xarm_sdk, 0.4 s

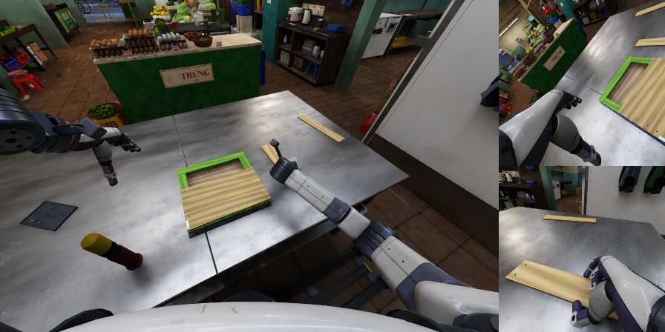R 644 -157 12, 51 24 -83, 41 -91 -1, 32, tips 15 15 111, 15 79 112, 6 45 63, -10 43 56, -22 41 51. L 429 330 266, 0 0 -100, -100 0 0, 96, tips 15 12 123, 21 -106 124, 4 -106 125, -13 -107 122, -28 -104 102. Base. Head 0 48. Camera 129 0 588, 67 0 -74, 0 -100 0
right.set_servo_cartesian([644.3, -157.2, 12.1, -179.6, -34.0, 24.2])
right.set_gripper_position(281)
right.move_thumb(15.5, 15.0, 110.7)
right.move_index(15.5, 78.8, 111.5)
right.move_middle(6.4, 44.7, 63.0)
right.move_ring(-9.7, 43.2, 55.8)
right.move_little(-21.9, 41.5, 51.1)
left.set_servo_cartesian([429.4, 329.8, 266.4, 179.9, 0.0, -89.9])
left.set_gripper_position(850)
left.move_thumb(15.1, 12.0, 123.1)
left.move_index(21.1, -105.7, 124.2)
left.move_middle(4.0, -106.2, 125.3)
left.move_ring(-12.5, -106.9, 121.5)
left.move_little(-28.1, -104.4, 102.2)
base.move(0.0, 0.0, 0.0)
head.move(0.0, 47.9)

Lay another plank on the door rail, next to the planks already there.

right.set_servo_cartesian([643.6, -158.0, 31.5, -179.7, -36.6, 24.2])
right.set_gripper_position(144)
right.move_thumb(15.8, 26.4, 108.8)
right.move_index(17.0, 67.2, 108.4)
right.move_middle(6.4, 43.9, 63.5)
right.move_ring(-9.8, 43.5, 55.6)
right.move_little(-21.3, 40.8, 51.4)
left.set_servo_cartesian([429.1, 329.7, 266.5, 179.9, 0.1, -89.9])
left.move_index(21.1, -105.6, 124.2)
base.move(0.1, -0.2, 0.0)
